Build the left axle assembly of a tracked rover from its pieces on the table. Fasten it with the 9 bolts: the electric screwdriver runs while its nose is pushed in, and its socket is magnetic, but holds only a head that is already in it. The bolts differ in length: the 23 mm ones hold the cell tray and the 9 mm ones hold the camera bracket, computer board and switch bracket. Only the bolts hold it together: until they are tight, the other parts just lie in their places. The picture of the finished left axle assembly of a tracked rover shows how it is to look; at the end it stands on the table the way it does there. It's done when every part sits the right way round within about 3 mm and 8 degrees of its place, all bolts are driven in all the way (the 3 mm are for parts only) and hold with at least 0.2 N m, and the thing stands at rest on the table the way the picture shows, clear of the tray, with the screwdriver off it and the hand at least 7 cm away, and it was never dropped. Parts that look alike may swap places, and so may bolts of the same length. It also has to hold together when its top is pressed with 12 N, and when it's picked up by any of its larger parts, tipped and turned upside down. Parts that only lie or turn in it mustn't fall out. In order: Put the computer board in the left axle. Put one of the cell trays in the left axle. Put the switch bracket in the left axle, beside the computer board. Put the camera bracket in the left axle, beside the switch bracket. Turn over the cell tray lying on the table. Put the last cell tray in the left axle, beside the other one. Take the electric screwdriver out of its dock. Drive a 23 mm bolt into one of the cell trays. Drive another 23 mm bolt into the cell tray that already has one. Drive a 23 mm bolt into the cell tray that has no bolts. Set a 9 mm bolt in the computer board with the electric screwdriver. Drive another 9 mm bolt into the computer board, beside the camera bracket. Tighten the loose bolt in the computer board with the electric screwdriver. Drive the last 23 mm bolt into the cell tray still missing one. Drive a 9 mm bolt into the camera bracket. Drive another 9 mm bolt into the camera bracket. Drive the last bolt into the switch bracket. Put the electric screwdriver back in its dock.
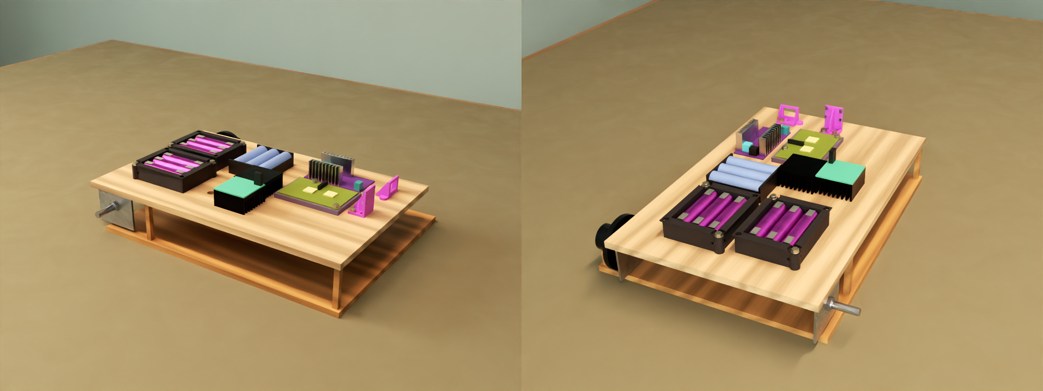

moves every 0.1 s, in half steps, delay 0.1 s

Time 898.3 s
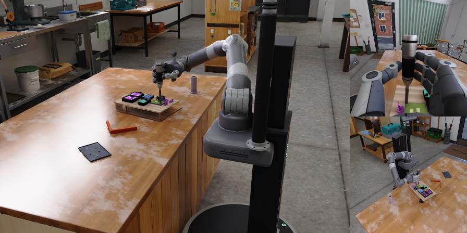C523 R476633696449500414414500551028t500473676i530524678m500524677r470524677e571594686

hold
hold
hold
hold
hold
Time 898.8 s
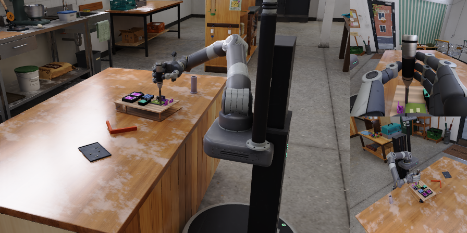C523 R476633696449500414414500551028t500473676i530524678m500524677r470524677e571594686

hold
hold
hold
hold
hold
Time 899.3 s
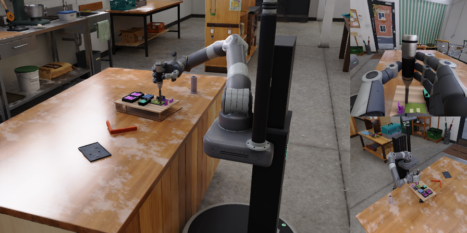C523 R476633696449500414414500551028t500473676i530524678m500524677r470524677e571594686

hold
hold
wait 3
Rr500486496
hold
hold
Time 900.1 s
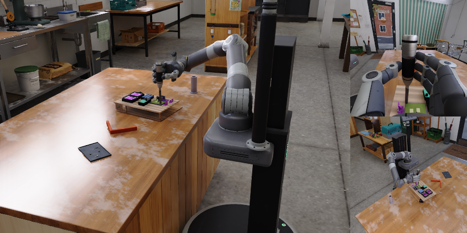C523 R476633696449500414414500551028t500473676i530524678m500524677r470524677e571594686

hold
hold
hold
hold
R500498500
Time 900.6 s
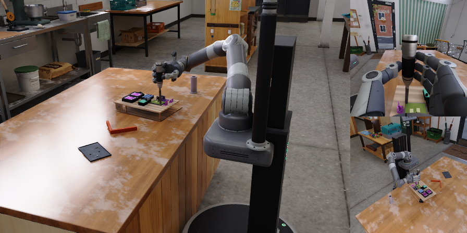C523 R476633696449500414414500551028t500473676i530524678m500524677r470524678e571594686

R500494500
hold
hold
R500500500
R500504500
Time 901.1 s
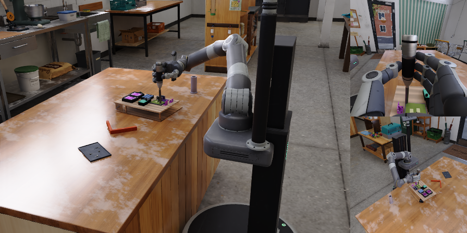C523 R476633696449500414414500551028t500473676i530524678m500524677r470524678e571594686

hold
hold
hold
hold
hold
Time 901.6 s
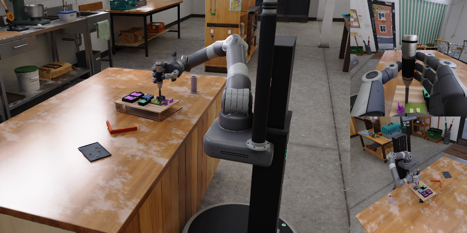C523 R476633696449500414414500551028t500473676i530524678m500524677r470524678e571595686

hold
hold
hold
hold
hold
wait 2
